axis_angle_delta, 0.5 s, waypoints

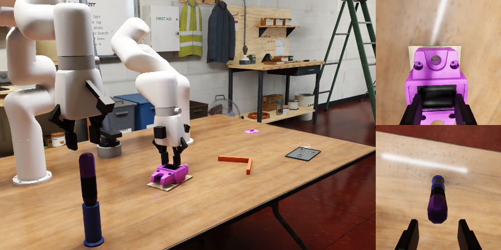R 569 -344 263, 0 0 -100, 15 -99 0, 50. L 403 19 84, 5 2 -100, 96 27 5, 42. Camera 1303 -649 472, -75 62 -24, 64 77 -2

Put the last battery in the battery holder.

right position: 0.0 0.0 0.0; gripper: 5.1
left position: -0.1 0.0 -0.6; rotation: -0.30 0.95 -0.02 3.2; gripper: 3.2
